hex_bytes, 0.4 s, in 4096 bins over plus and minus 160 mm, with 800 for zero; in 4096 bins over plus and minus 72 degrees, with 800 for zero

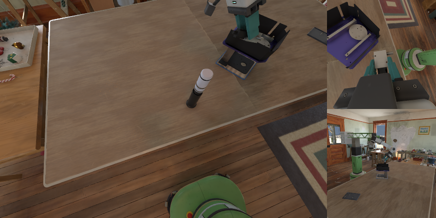R 282 271 381, 57 77 -28, 14 -43 -89, 35. Base. Head -20 68. Camera 504, 0 93 37, 100 0 0

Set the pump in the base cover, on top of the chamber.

A766C5953771802AB6FFF800800800800800
